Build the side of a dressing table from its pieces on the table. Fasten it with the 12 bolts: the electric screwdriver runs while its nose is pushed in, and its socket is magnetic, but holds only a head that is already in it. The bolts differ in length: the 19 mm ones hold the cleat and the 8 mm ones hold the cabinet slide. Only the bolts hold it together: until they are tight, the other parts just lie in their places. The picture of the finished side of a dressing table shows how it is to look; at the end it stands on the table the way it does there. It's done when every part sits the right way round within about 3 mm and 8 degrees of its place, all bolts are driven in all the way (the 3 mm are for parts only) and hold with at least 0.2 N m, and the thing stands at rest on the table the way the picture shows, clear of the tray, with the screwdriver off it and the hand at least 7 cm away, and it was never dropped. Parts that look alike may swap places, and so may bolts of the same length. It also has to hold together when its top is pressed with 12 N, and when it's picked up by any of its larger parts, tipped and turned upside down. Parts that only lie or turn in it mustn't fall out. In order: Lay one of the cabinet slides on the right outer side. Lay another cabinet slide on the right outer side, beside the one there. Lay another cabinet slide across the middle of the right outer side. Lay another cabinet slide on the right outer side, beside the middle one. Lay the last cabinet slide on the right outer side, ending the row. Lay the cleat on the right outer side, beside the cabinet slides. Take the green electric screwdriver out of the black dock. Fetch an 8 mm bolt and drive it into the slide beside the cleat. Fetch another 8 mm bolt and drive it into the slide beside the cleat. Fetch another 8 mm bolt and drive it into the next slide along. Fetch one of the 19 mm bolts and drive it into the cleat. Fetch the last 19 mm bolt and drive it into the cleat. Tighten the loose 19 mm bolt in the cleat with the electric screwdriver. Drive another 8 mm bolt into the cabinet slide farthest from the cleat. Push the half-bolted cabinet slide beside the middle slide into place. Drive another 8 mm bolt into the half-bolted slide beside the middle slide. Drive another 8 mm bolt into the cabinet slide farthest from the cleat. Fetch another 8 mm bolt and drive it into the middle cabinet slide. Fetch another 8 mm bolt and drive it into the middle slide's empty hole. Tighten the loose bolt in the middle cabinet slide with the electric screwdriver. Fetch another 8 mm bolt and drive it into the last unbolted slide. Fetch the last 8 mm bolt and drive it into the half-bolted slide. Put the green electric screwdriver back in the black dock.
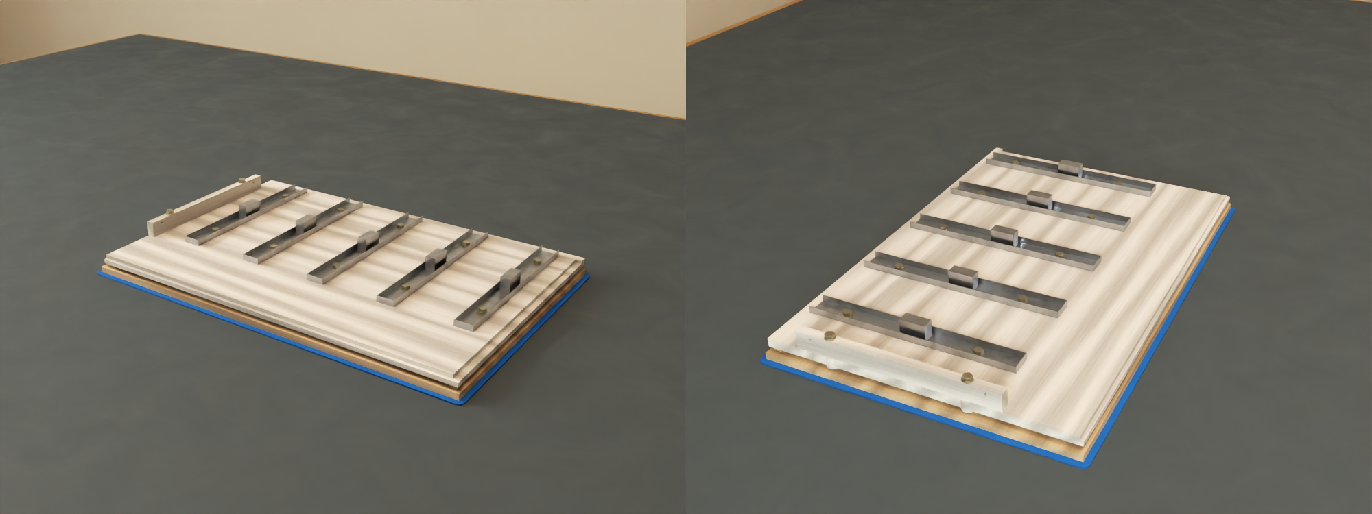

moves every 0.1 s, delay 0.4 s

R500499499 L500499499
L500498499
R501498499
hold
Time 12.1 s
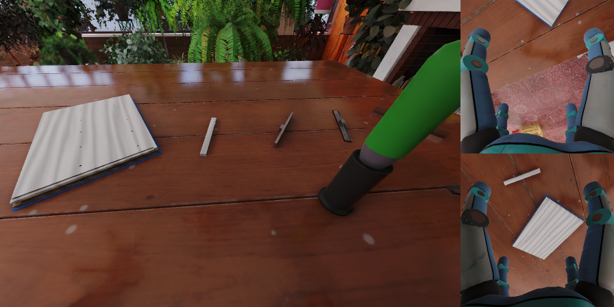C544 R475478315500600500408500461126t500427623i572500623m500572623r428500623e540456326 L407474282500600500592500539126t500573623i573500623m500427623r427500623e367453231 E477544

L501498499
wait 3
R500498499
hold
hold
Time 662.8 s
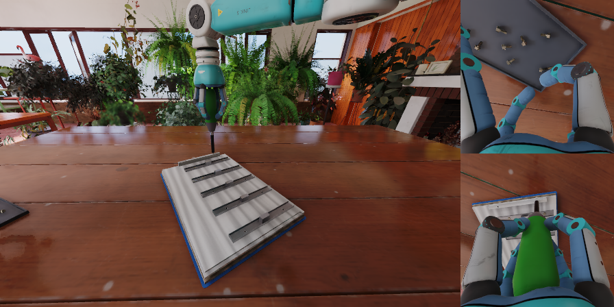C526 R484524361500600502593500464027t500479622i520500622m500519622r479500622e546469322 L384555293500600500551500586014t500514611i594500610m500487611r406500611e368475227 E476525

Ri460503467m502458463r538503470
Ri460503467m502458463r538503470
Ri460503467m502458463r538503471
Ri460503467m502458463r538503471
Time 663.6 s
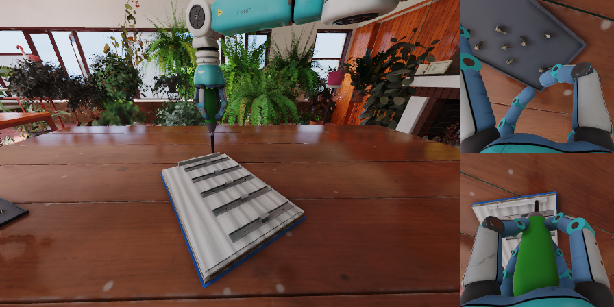C526 R484524361500600502593500464027t500479622i520500622m500519622r479500622e546469322 L384555293500600500551500586014t500514611i594500610m500487611r406500611e368475227 E476525

Ri460503467m502458463r538503471
Ri460503467m502458463r538503471
Ri460503467m502458463r538503471
R501501499i460503467m502458463r538503471 L500498499500501500500t500499500i502500498m500501500
R501497499i460503467m502458463r538503471 L500498499500507500500t500497498i501500499m500505497r498500498
R500493499i460503467m502458462r538503470 L500498500500514500500t500494496i498500501m500509494r501500501
R500489499i460503467m502458462r538503470 L501499500500521500500t500492494i496500503m500512491r504500503
R500482499i460503467m502458462r538503470 L501499499500527500500t500501502i503500497m500497503r497500497
R500473498i460503467m502458463r538503471 L501498499501530500500t500504504i504500496
R500466496i460503467m502458463r538503471 L501498500501531500500i505500496
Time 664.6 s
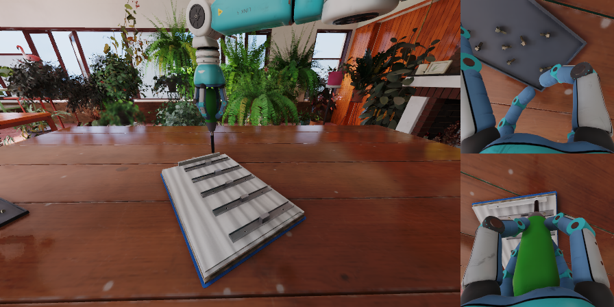C526 R484524361500600502593500464027t500479622i520500622m500519623r479500622e546469322 L384555293500600500555500584011t500513611i594500610m500488610r406500611e368475227 E476525

R497463486i460503467m502458462r538503470 L501498500500531500500e501498502
R493464474i460503467m502458462r538503470 L501498500500531500500
R489469463i460503467m502458463r538503471 L501498500500532500500i503500497
R486475456i460503467m502458463r538503471 L501500499500532500500i503500497
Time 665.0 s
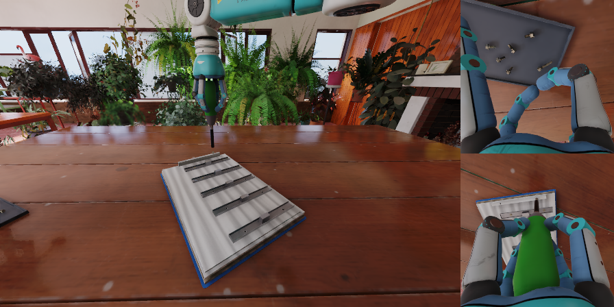C526 R484517361500600501593500464027t500479622i520500622m500519623r479500622e545466321 L384555293500600500582500557005t500510610i590500614m500491609r406500611e368476227 E476525

R485478453i460503467m502458463r538503471 L501499499500531500500i503500497
R485478454i460503467m502458462r538503470 L501498499500531500500
R486478453i460503467m502458462r538503470 L501498500501532500500
R486477453499500500500i460503467m502458463r538503471 L501498500501531500500
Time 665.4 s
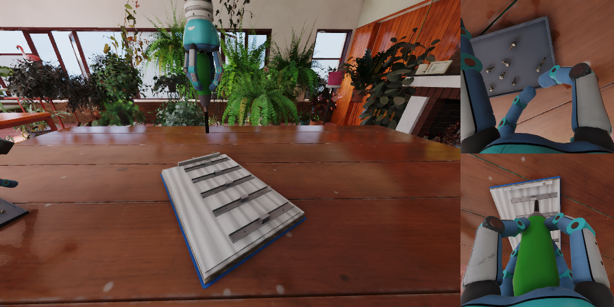C526 R481503351500600502593500464027t500479622i520500622m500519623r479500622e547458320 L384555293500600500599500512010t500512611i593500612m500488611r404500609e368476227 E476525

R486478453i460503467m502458463r538503471 L501498499500531500500
R486479454i460503467m502458463r538503470 L500499499500532500500
R488481459i460503467m502458463r538503470 L500499500500531500500
R490483466i460503467m502458463r538503470 L501499500500530500500e501498502
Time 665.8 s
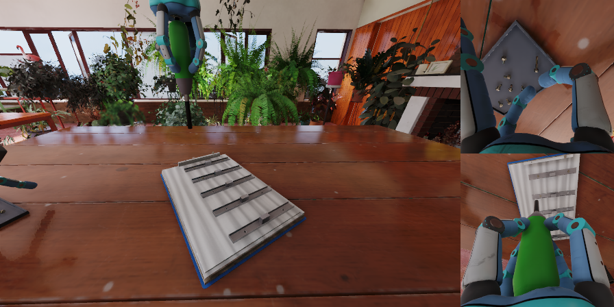C526 R474495331500600502593500464027t500479622i520500622m500519622r479500622e545452319 L384556293500600500594500465011t500512611i592500612m500488611r404500609e368476227 E476525

R493487476i460503467m502458463r538503471 L501499500500526500500
R495490483i460503467m502458463r538503471 L501498500500522500500
R498494491i460503467m502458463r538503470 L501498500500516500500
Ri460503467m502458463r538503470 L501498499500511500500
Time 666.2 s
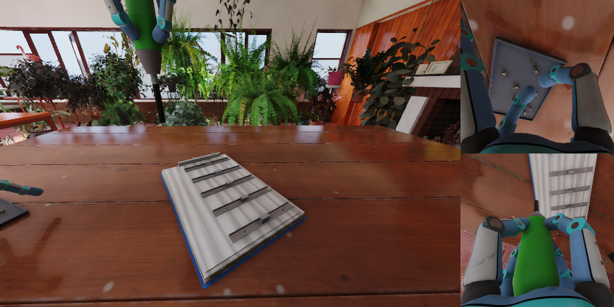C526 R468486311500600501593500464027t500479622i520500622m500519622r479500622e539446315 L384555293500600500567500425011t500512611i592500612m500488611r404500609e368477227 E476525

Ri460503467m502458463r538503470
Ri460503467m502458463r538503470 L500499499
Ri460503467m502458463r538503470
Ri460503467m502458463r538503470
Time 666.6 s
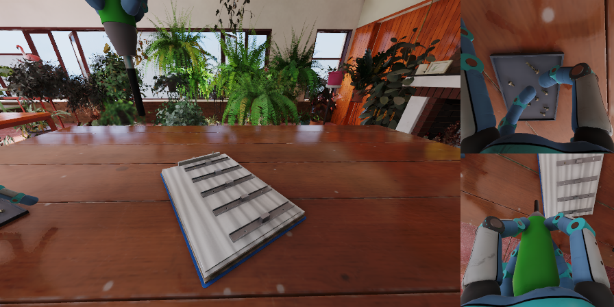C526 R466482304500600501593500464027t500479622i520500622m500519622r479500622e536443313 L384555294501600500538500408011t500512611i592500612m500488611r404500609e368476228 E476525

Ri460503467m502458463r538503470
Ri460503467m502458463r538503470
Ri460503467m503458463r538503470
Ri460503467m503458463r538503470
Ri460503467m503458463r538503470
Ri460503467m503458463r538503470
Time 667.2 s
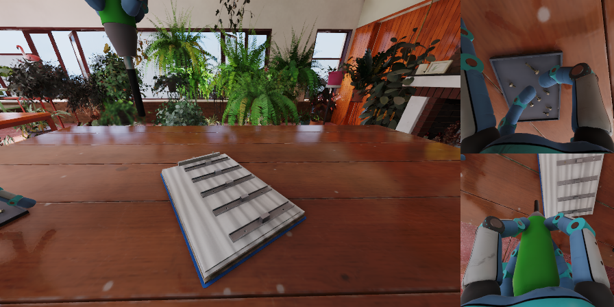C526 R466483304500600501593500464027t500479622i520500622m500519622r479500622e536443313 L384555293501600500534499406011t500512611i592500612m500488611r404500609e368476228 E476525

Ri460503467m503458463r538503470
Ri460503467m503458463r538503470
Ri460503467m503458463r538503470
Ri460503467m503458463r538503470
Ri460503467m503458463r538503470
Ri460503467m503458463r538503470
Ri460503467m503458463r538503470
Ri460503467m503458463r538503470
Ri460503467m503458463r538503470
Ri460503467m503458463r538503470
Ri460503467m503458463r538503470
Ri460502467m503458463r538503470
Ri460502467m503458463r538503470
Ri460502467m503458463r538503470
Ri460502467m503458463r538503470
Ri460502467m503458463r538503470
Ri460502467m503458463r538503470
Ri460502467m503458463r538503470
Ri460502467m503458463r538503470
Ri460502467m503458463r538503470
Ri460502467m503458463r538503470
Ri460502467m503458463r538503470
Ri460502467m503458463r538503470
Rt501531479i460502467m503458463r538503470
Rt501531479i460502467m503458463r538503470
Rt501531479i460502467m503458463r538503470
Rt501531479i460502467m503458463r538503470
Rt501531479i460502467m503458463r538503470
Rt501531479i460502467m503458463r538503470
Rt501531479i460502467m503458463r538503470
Rt501531479i460502467m503458463r538503470
Rt501531479i460502467m503458463r538503470
Rt501531479i460502467m503458463r538503470
Rt501531479i460502467m503458463r538503470
Rt501531479i460502467m503458463r538502470
Rt501531479i460502467m503458463r538502470
Rt501531479i460502467m503458463r538502470
Rt501531479i460502467m503458463r538502470
Rt501531479i460502467m503458463r538502470
Rt501531479i460502467m503458463r538502470
Rt501531479i460502467m503458463r538502470
Rt501531479i460502467m503458463r538502470
Rt501531479i460502467m503458463r538502470
Rt501531479i460502467m503458463r538502470
Rt501531479i460502467m503458463r538502470
Rt501531479i460502467m503458463r538502470
Rt501531479i460502467m503458463r538502470 L502502500501499501500
Rt501531479i460502467m503458463r538502470 L504508501501497501500
Rt501531479i460502467m503458463r538502470 L504511501500496500500
Rt501531479i460502467m503458463r538502470 L503511500500497500500
Rt501531479i460502467m503459463r538502470 L502510500
Rt501531479i460502467m503459463r538502470 L501508499500499500500
Rt501531479i460502467m503458463r538502470 L501505499
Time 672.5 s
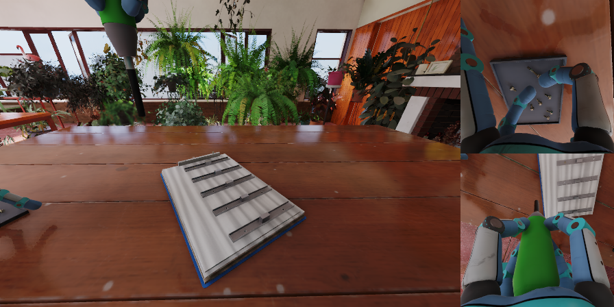C526 R466483304500600501593500464027t500479622i520500622m500519622r479500622e536443313 L385558294500600500537500407011t500512611i592500612m500488611r404500609e369477228 E476525

Rt501531479i460502467m503459463r538502470
Rt501531479i460502467m503459463r538502470
Rt501531479i460502467m503459463r538502470
Rt501531479i460502467m503459463r538502470
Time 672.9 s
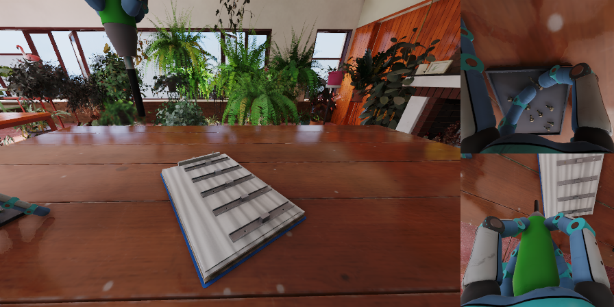C526 R466483304500600501593500464027t500479622i520500622m500519622r479500622e536443313 L386563294500600500539500408011t500512611i592500612m500488611r404500609e370480229 E476525

Rt501531479i460502467m503459463r538502470
Ri460502467m503459463r538502470
Ri460502467m503459463r538502470 Lt500501500
Ri460502467m503459463r538502470
Ri460502467m503459463r538502470 L500500499
Ri460502467m503459463r538502470 Lt500501501
Ri460502467m503459463r538502470 L501501499
Ri460502467m503459463r538502470
Ri460502467m503459463r538502470
Ri460502467m503459463r538502470
Ri460502467m503459463r538502470 Lt500501502
Ri460502467m503459463r538502470
Ri460502467m503459463r538502470 Lt500499501m500502500
Ri460502467m503459463r538502470 Lt500496500m500505500
Ri460502467m503459463r538502470 Lt500495500
Ri460502467m503459463r538502470 Lt500496501m500504501
Ri460502467m503459463r538502470 Lt500496501m500504501
Ri460502467m503459463r538502470 Lt500499500m500501500
Ri460502467m503459463r538502470 Lt500499498i503500497m500503497r501500501
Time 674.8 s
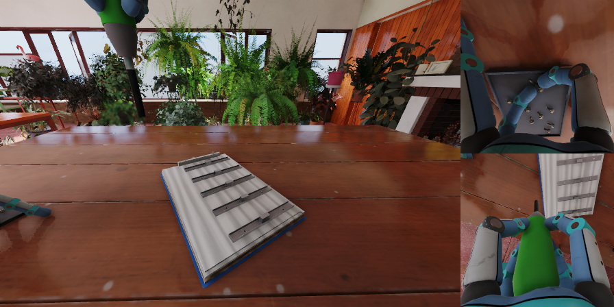C526 R466483304500600501593500464027t500479622i520500622m500519622r479500622e536443313 L386563294500600500539500408006t500510611i592500612m500490611r404500609e370481230 E476525

Ri460502467m503459463r538502470 Lt500498497i501500500m500504496r504500503
Ri460502467m503459463r538502470 Lt500498498i499500501r505500504
Ri460502467m503459463r538502470 Li498500502m500504498r505500504e499508497
Ri460502467m503459463r538502470 Lt500497499i496500503m500505498r505500504
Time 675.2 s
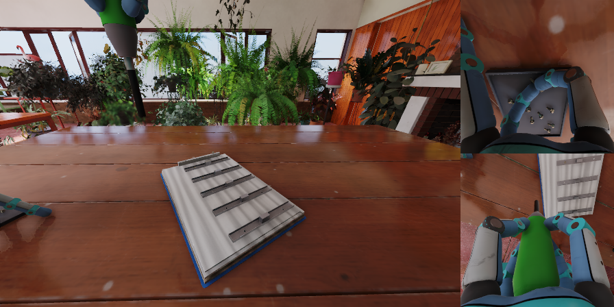C526 R466483304500600501593500464027t500479622i520500622m500519622r479500622e536444313 L386563294500600500539500408000t500506611i592500612m500494611r404500609e370481230 E476525

Ri460502467m503459463r538502470 L499497499i495500503r505500504
Ri460502467m503459463r538502470 L499493499i495500503r506500504
Ri460502467m503459463r538502470 L497488498t500497498i494500504m500505497r506500504
Ri460502467m503459463r538502470 L494483497i494500503m500505496r506500503
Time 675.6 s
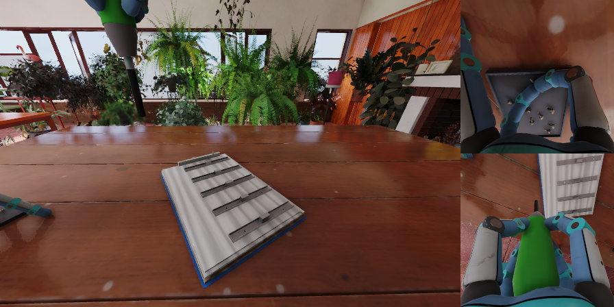C526 R466483304500600501593500464027t500479622i520500622m500519622r479500622e536443313 L386563294500600500539500408000t500506610i592500613m500494610r408500612e370482229 E476525

Ri460502467m503459463r538502470 L493483496i494500503r506500503
Ri460502467m503459463r538502470 L494485497i494500503r506500503
Ri460502467m503459463r538502470 L497490498i495500503
Ri460502467m503459463r538502470 Li495500502r504500502
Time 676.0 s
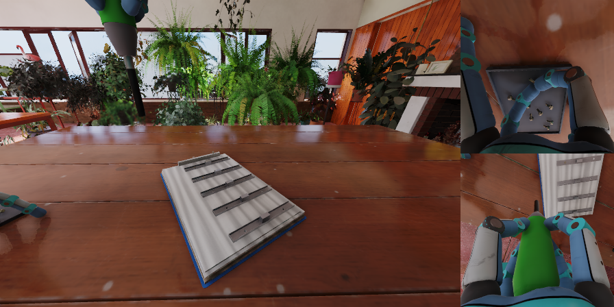C526 R466483304500600501593500464027t500479622i520500622m500519622r479500622e536443313 L385561294500600500539500408000t500505610i586500617m500495611r415500617e369481228 E476525

Ri460502467m503459463r538502470 L500498499r504500502
Ri460502467m503459463r538502470 Li498500501
Ri460502467m503459463r538502470
Ri460502467m503459463r538502470
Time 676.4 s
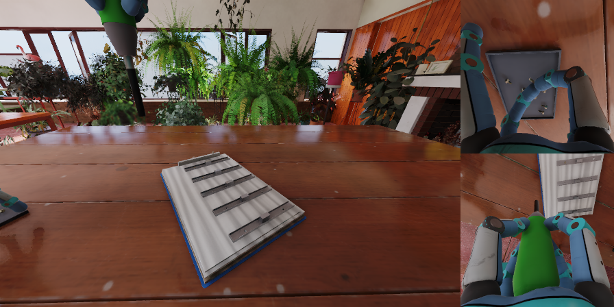C526 R466482304500600501593500464027t500479622i520500622m500519622r479500622e536443313 L383555293500600500539500408000t500505610i579500620m500495611r421500620e368478226 E476525

Ri460502467m503459463r538502470
Ri460502467m503459463r538502470
Ri460502467m503459463r538502470
Ri460502467m503459463r538502470
Ri460502467m503459463r538502470
Ri460502467m503459463r538502470
Ri460502467m503459463r538502470
Ri460502467m503459463r538502470
Ri460502467m503459463r538502470
Ri460502467m503459463r538502470
Ri460502467m503459463r538502470
Ri460502467m503459463r538502470
Ri460502467m503459463r538502470
Ri460502467m503459463r538502470
Ri460502467m503459463r538502470
Ri460502467m503459463r538502470
Ri460502467m503459463r538502470
Ri460502467m503459463r538502470
Ri460502467m503459463r538502470
Ri460502467m503459463r538502470
Ri460502467m503459463r538502470
Ri460502467m503459463r538502470
Ri460502467m503459463r538502470
Ri460502467m503459463r538502470
Ri460502467m503459463r538502470
Ri460502467m503459463r538502470
Ri460502467m503459463r538502470
Ri460502467m503459463r538502470
Ri460502467m503459463r538502470
Rt501531478i460502467m503459463r538502470
Rt501531478i460502467m503459463r538502470
Ri460502467m503459463r538502470
Ri460502467m503459463r538502470
Ri460502467m503459463r538502470
Ri460502467m503459463r538502470
Ri460502467m503459463r538502470
Ri460502467m503459463r538502470
Ri460502467m503459463r538502470
Ri460502467m503459463r538502470
Ri460502467m503459463r538502470 L501493499
Ri460502467m503459463r538502470 L501483499
Ri460502467m503459463r538502470 L503475499501498499500
Ri460502467m503459463r538502470 L506473499501494497500
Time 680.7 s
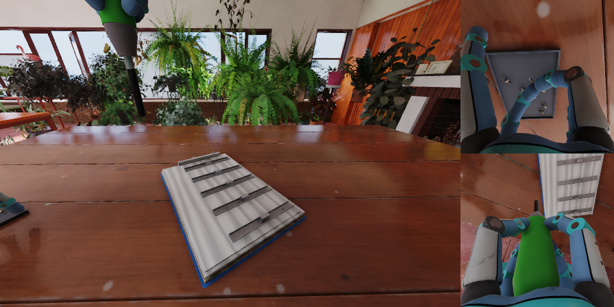C526 R466483304500600501593500464027t500479622i520500622m500519622r479500622e536443313 L383555293500600500539500408000t500505610i575500622m500495611r425500622e368478226 E476525

Ri460502467m503459463r538502470 L511477500502487493500
Ri460502467m503459463r538502470 L516483501503478489500
Ri460502467m503459463r538502470 L521489500503473485500
Ri460502467m503459463r538502470 L523491500502471483500
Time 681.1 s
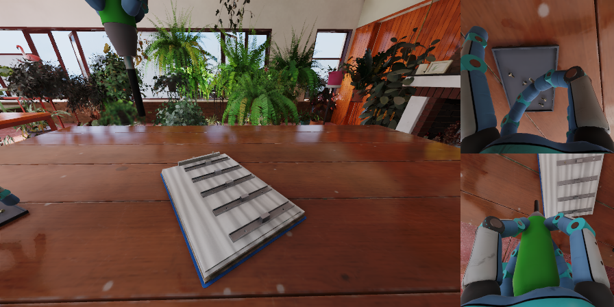C526 R466483304500600501593500464027t500479622i520500622m500519622r479500622e536443313 L383549293501600501540500408000t500505610i575500622m500495611r425500622e367475225 E476525

Ri460502467m503459463r538502470 L524492501500471482500
Ri460502467m503459463r538502470 L525492502498471481500e497502492
Ri460502467m503459463r538502470 L524492501496472481500
Ri460502467m503459463r538502470 L523492501495473480500
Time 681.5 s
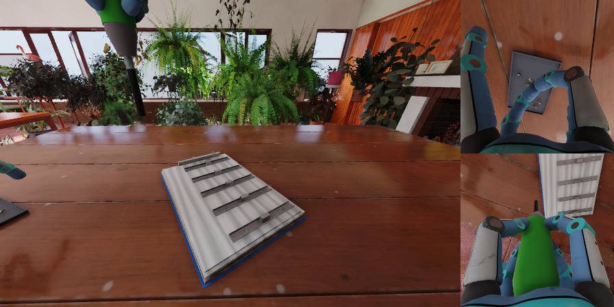C526 R466483304500600501593500464027t500479622i520500622m500519622r479500622e536443313 L390542293515599507565495424000t500505610i575500622m500495611r425500622e365473221 E476525

Ri460502467m503459463r538502470 L524493501494474479500
Ri460502467m503459463r538502470 L524492501492475479500
Ri460502467m503459463r538502470 L524492501491476478500
Ri460502467m503459463r538502470 L524492501490477477500
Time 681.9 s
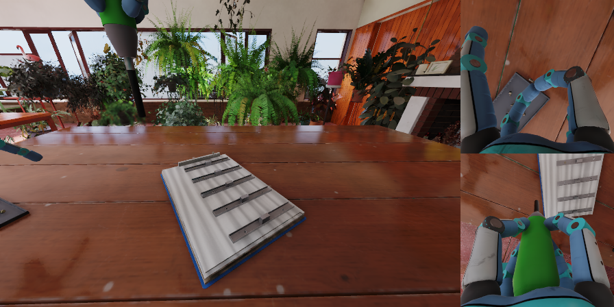C526 R466483304500600501593500464027t500479622i520500622m500519622r479500622e536443313 L402539294537592516587472459000t500505610i575500622m500495611r425500622e364475218 E476525

Ri460502467m503459463r538502470 L523493501488478477500
Ri460502467m503459463r538502470 L524493501487479477500
Ri460502467m503459463r538502470 L524494501486481476500
Ri460502467m503459463r538502470 L524493501484482475500e501512499
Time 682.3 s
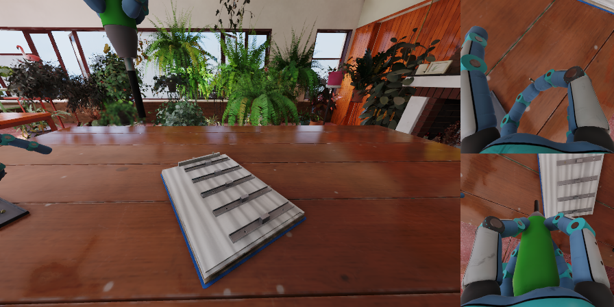C526 R466483304500600501593500464027t500479622i520500622m500519622r479500622e536444313 L413536296557578524581441498000t500505610i575500622m500495611r425500622e363479215 E476525

Ri460502467m503459463r538502470 L524493501483484475500
Ri460502467m503459463r538502470 L525493501483486475500
Ri460502467m503459463r538502470 L525493501483487475500
Ri460502467m503459463r538502470 L526493501482489474500
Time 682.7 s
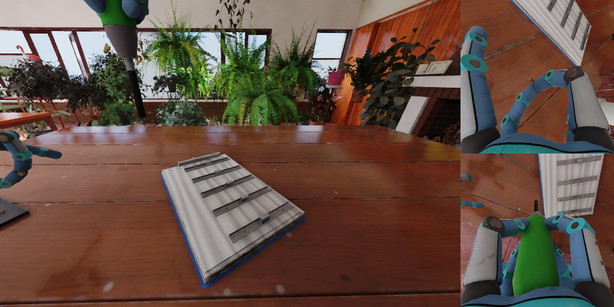C526 R466483304500600501593500464027t500479622i520500622m500519622r479500622e536444313 L424533297573560531550421535000t500505610i575500622m500495610r425500622e363484213 E476525

Ri460501467m503459463r538502470 L525493502481491474500
Ri460501467m503459463r538502470 L524493502480493474500
Ri460501467m503459463r538502470 L524493502480494474500
Ri460501467m503459463r538502470 L524493501480496474500
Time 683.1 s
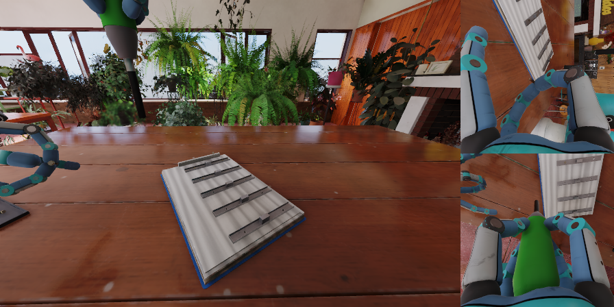C525 R470483302500600501594500465027t500479622i520500622m500519622r479500622e541443311 L439530296585539536508423563000t500505610i575500622m500495610r425500622e368491211 E476525

Ri460501467m503459463r538502470 L523494502484498478500
Ri460501467m503459463r538502470 L522495503489499484500
Ri460501467m503459463r538502470 L523496505493499491500
Ri460501467m503459463r538502470 L524496508
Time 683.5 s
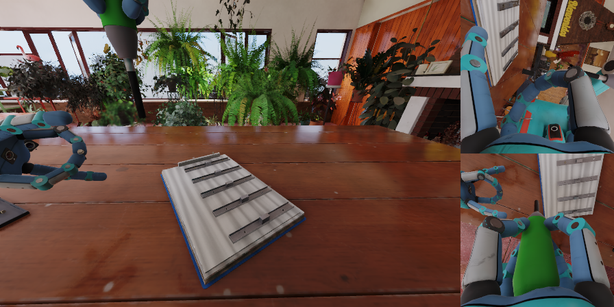C525 R470483302500600501594500465027t500479622i520500622m500519622r479500622e541443311 L450527297591515539473450582000t500505610i575500622m500495610r425500622e372501213 E476525

Ri460501467m503459463r538502470 L523497508e509501517
Ri460501467m503459463r538502470 L519498507
Ri460501467m503459463r538502470 L512498505
Ri460501467m503459463r538502470 L506498501
